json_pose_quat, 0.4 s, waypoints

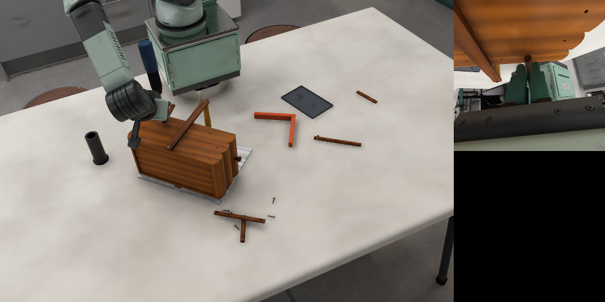R 331 -206 187, -56 37 -74, -56 -83 0, 10. Camera 1240 -336 920, -67 22 -70, 38 92 -8
{"arm": {"position": [0.331, -0.206, 0.187], "rotation": [0.106, -0.893, 0.270, 0.343], "gripper": 0.010}}

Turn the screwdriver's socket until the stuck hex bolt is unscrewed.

{"arm": {"position": [0.333, -0.205, 0.187], "rotation": [0.107, -0.892, 0.274, 0.343], "gripper": 0.021}}
